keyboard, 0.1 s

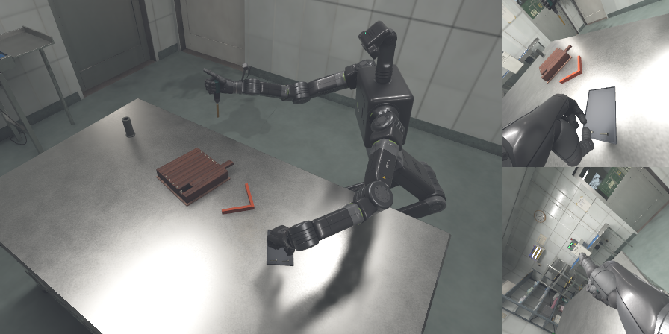R -207 766 1355, -80 -3 -59, -59 2 80, 0, tips 65 95 80, 22 42 69, 5 41 70, -12 39 69, -29 46 72. L 118 988 653, 3 100 -6, 51 -6 -86, 0, tips 18 -36 107, 19 -58 108, 6 -43 74, -10 -40 66, -21 -39 59. Base. Camera 1059, 0 68 73, 100 -1 0

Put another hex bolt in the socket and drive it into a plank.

L> f11 s2
